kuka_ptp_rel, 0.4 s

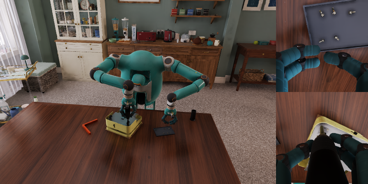R joints 93 36 -73 83 -90 90 -30, 496 -54 190, -1 -3 -100, 9 -100 3, 22, tips 0 -20 146, 12 20 146, -12 18 147. L joints 59 68 -68 117 -108 77 -20, 371 251 47, 0 0 -100, 12 -99 0, 5, tips 0 11 129, 12 -11 130, -12 -11 130. Torso joints 480. Base. Camera 1551 108 922, -89 -8 -46, -9 100 1

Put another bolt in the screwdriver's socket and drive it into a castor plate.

R: PTP_REL {A1 -0.92, A2 -0.11, A3 1.66, A4 0.24, A5 -1.07, A6 1.22, A7 0.07}
R: GRIP(7.1)
L: PTP_REL {A1 0.02, A2 0.05, A3 0.03, A4 0.08, A5 -0.01, A6 0.01, A7 0.04}
L: GRIP(4.8)
